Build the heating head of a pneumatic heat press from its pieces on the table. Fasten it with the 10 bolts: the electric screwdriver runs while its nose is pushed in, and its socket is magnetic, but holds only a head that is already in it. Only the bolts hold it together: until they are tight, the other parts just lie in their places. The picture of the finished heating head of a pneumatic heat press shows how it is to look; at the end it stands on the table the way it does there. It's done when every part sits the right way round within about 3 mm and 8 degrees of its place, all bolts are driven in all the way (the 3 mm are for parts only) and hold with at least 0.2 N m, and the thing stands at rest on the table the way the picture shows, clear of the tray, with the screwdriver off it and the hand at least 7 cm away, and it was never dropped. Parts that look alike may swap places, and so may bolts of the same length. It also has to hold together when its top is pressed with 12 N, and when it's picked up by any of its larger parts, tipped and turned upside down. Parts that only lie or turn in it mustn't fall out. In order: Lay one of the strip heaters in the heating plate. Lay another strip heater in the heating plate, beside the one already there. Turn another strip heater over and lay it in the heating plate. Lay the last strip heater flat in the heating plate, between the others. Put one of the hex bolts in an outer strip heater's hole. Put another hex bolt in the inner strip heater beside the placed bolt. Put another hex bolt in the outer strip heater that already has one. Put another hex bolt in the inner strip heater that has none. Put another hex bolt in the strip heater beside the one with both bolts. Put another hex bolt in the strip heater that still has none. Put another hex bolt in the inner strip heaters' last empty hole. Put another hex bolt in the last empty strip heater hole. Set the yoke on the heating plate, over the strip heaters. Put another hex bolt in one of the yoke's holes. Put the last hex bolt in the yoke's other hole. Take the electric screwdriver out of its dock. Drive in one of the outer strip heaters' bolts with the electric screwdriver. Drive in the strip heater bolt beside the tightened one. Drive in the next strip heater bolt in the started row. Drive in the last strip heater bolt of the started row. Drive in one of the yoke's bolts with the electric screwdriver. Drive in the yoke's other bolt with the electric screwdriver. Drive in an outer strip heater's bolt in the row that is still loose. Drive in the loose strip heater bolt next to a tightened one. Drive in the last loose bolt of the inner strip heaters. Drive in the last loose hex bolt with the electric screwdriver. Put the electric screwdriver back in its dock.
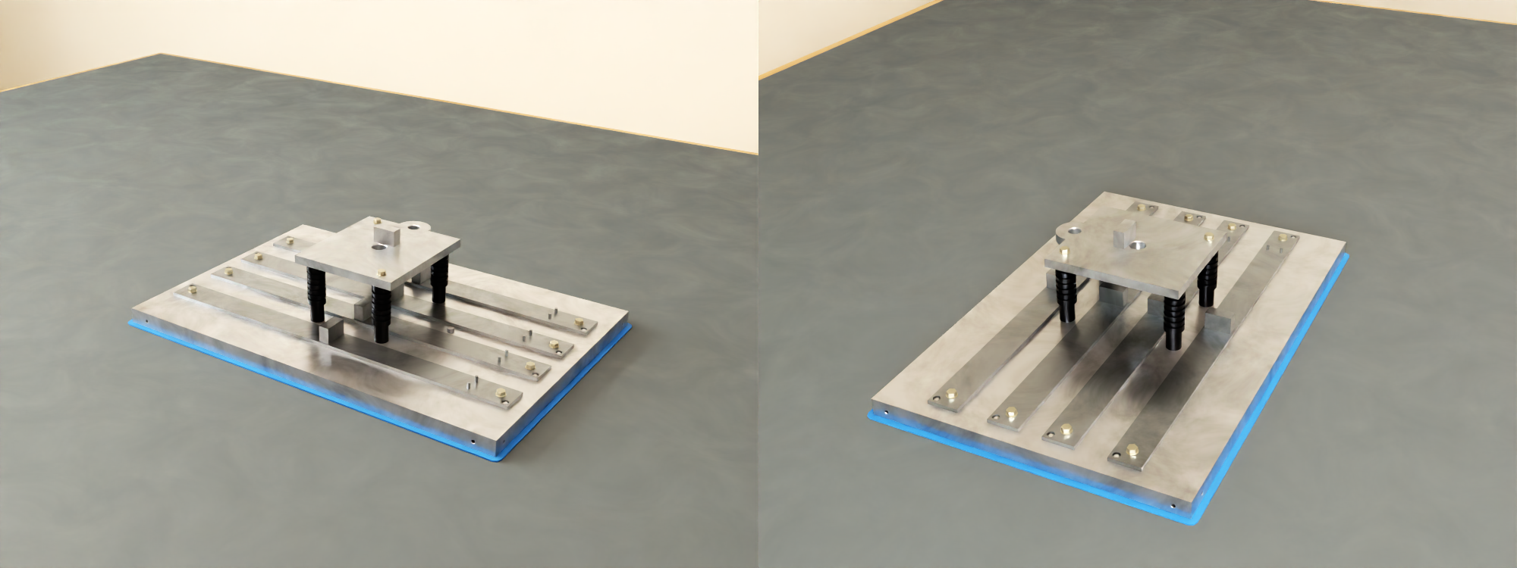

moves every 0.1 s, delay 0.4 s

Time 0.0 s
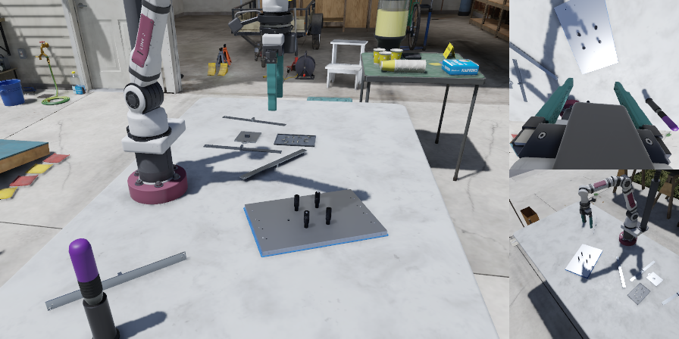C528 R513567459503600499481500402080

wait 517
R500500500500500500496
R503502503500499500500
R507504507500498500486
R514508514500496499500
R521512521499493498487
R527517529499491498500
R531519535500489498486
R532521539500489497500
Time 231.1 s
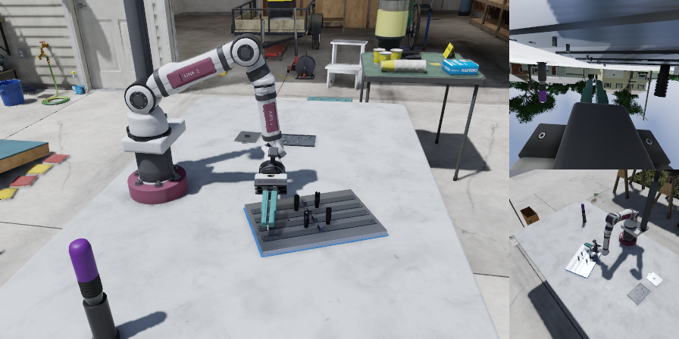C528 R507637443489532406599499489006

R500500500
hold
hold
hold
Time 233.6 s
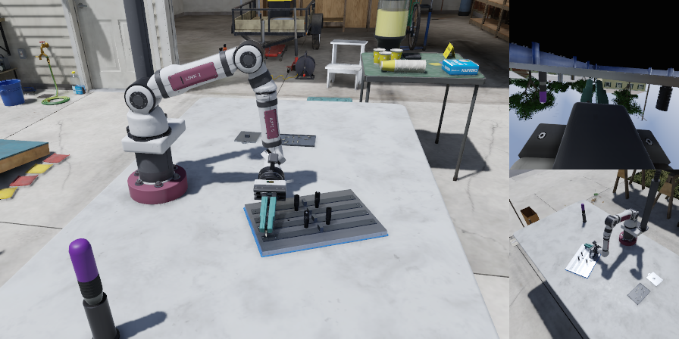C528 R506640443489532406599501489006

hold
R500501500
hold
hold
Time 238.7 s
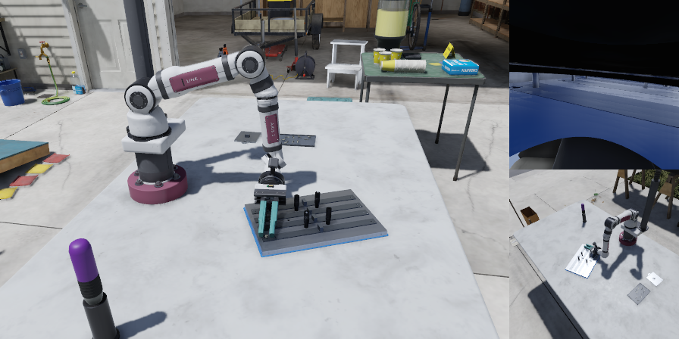C528 R506643443489532406599501489014

hold
hold
hold
hold
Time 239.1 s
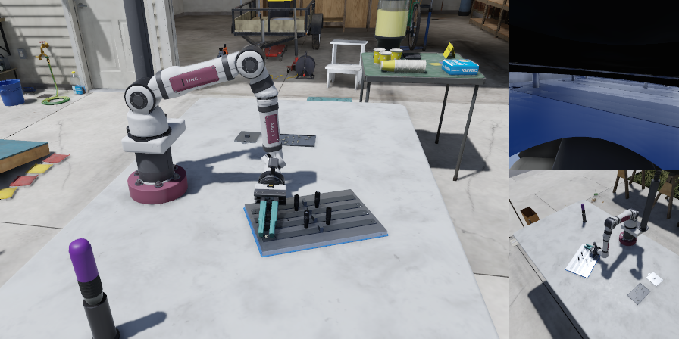C528 R506643443489532406599501489014

hold
hold
hold
hold
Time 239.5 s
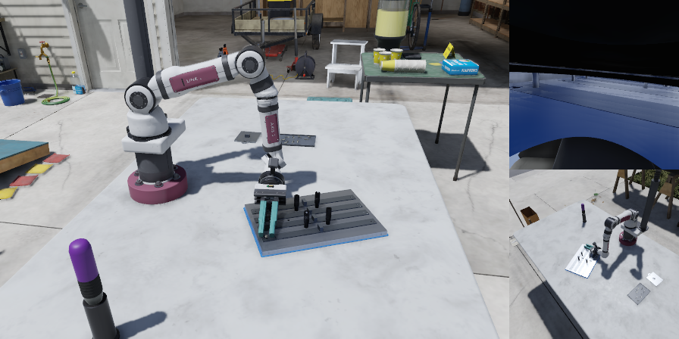C528 R506643443489532406599501489014

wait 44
R500497500
R501493501500500499500
R505486503501500497500
R511479507502499493500
R520475513504499487500
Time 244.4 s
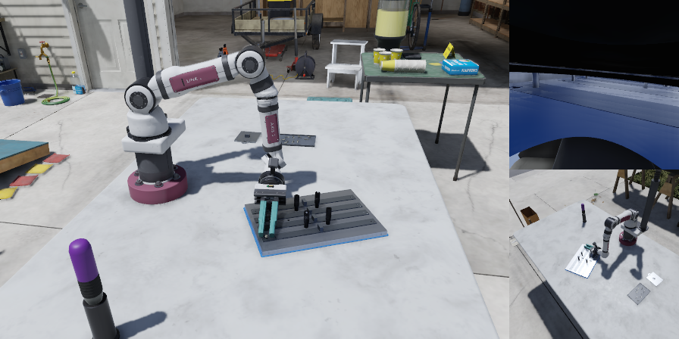C528 R506643443489532406599501489014

R529474520506499481500
R535478527509499476500
R538483534512499473500
R540489539514500473500
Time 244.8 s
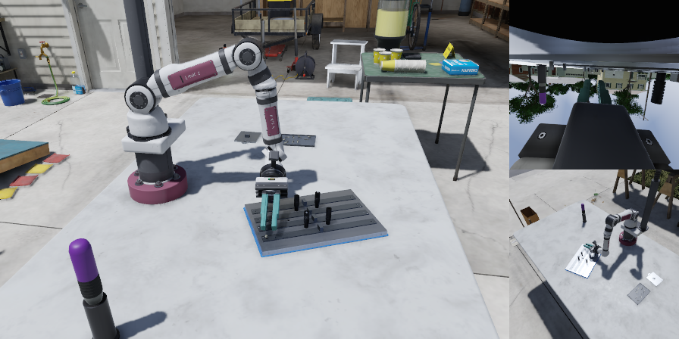C528 R508638444491534406599496489014

R541493542515501473500
R539496545517503474500
R536499546518504476500
R533500548519505479500
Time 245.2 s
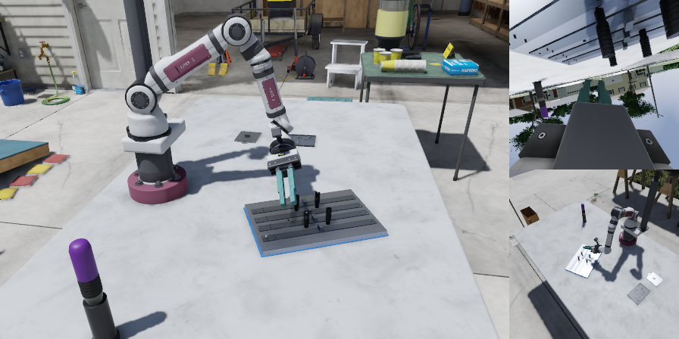C528 R522627455506546411593466488014

R531501550520505481500
R527503552520506482500
R524506554520508484500
R522507555520509486500
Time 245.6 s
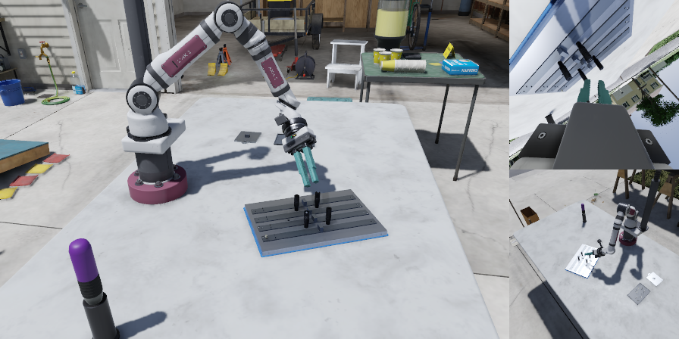C528 R538624474522560423574439473014

R520508556521509488500
R517507558521509490500
R513506559520510492500
R509508559519511494500
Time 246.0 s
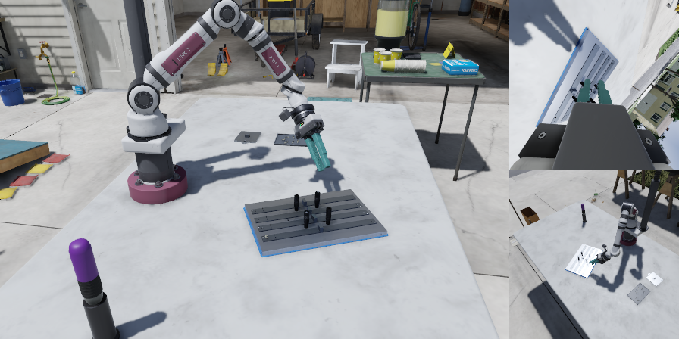C528 R548624493532571437556433452014

R507509559519511496500
R505509560519511497500
R503509560518512499500
R499509559517512500500
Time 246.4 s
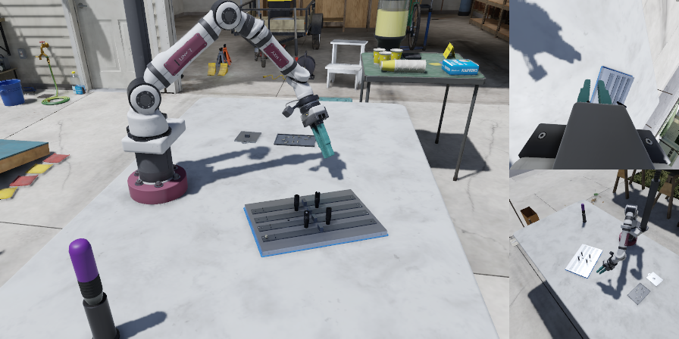C528 R556626519536582456535444425014

R495509558516512501500
R492508558515513503500
R489508558515513504500
R487509557514513505500
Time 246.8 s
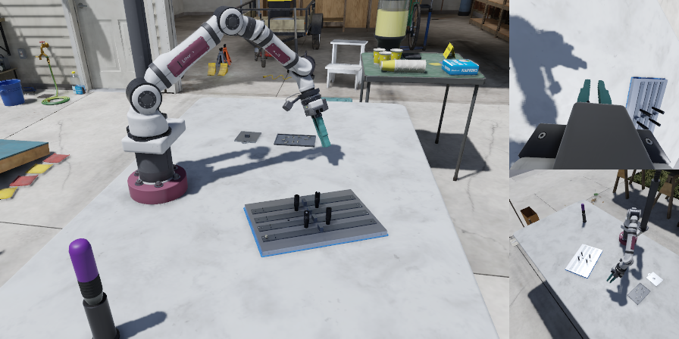C528 R557629542534590472519464409014

R485509556512513506500
R485510550510512506500
R487512541508510505500
R491514528506507504500
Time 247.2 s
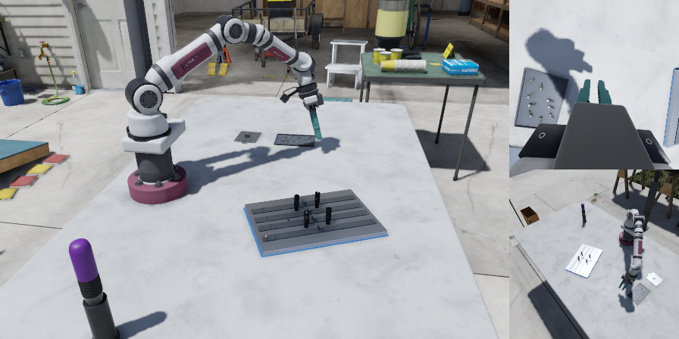C528 R554632566527595485501484401014

R494515517504504503500
R497513508
R499509503
R500505500
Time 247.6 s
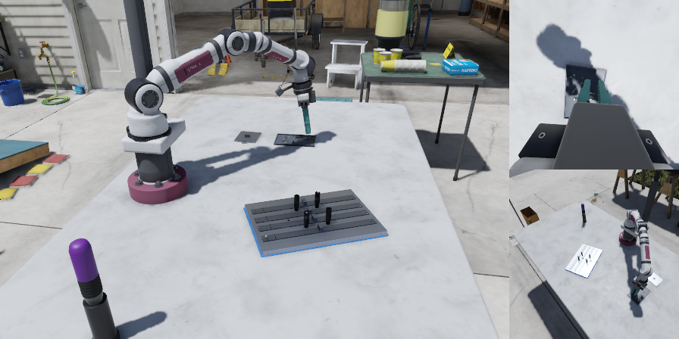C528 R548635584518598493486496401014

hold
hold
hold
hold
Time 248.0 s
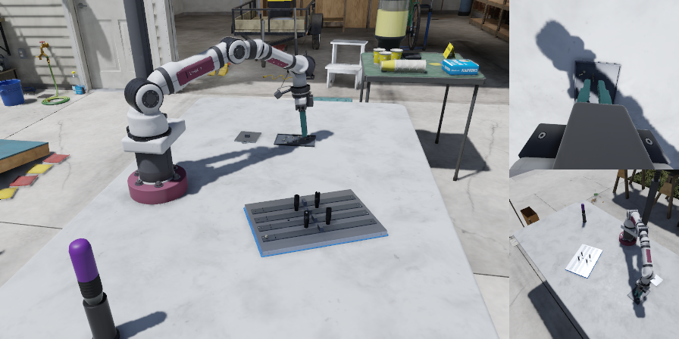C528 R546641590515599497481500402014

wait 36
R500502500500499500503
R500505500500494500500
R500507501500490500500
R500506501500493500495
R500505500
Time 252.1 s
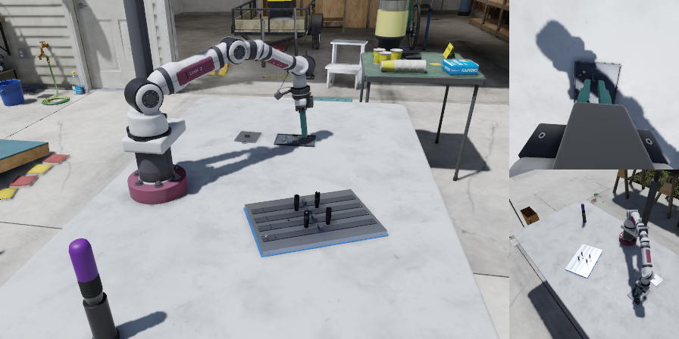C528 R546641590515599497481500402014

R500504500
R500503500
R500502501
R500502500
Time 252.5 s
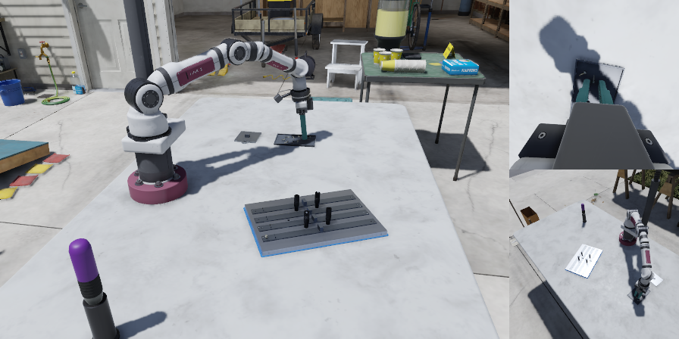C528 R546644591515599498491500400012

R500502500
R500502500
hold
R500501500500500500488
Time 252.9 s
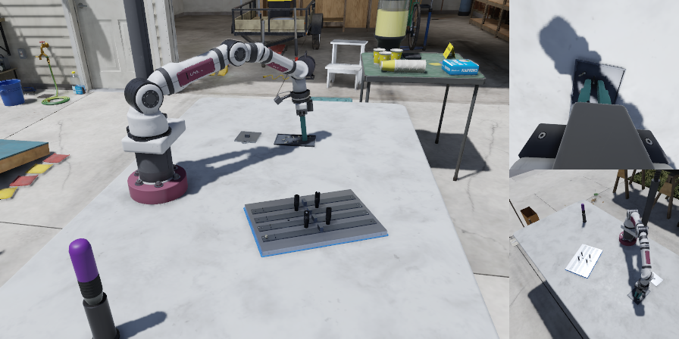C528 R546645591515599498491500400012

hold
hold
hold
hold
hold
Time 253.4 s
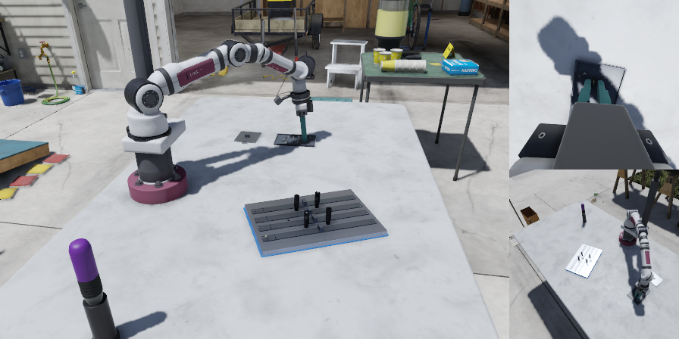C528 R546645591515599498491500400012

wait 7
R500500500
R500496499
R501492495499499499500
R504487487498497499500
R507485477495495498500
R509486464492493497500
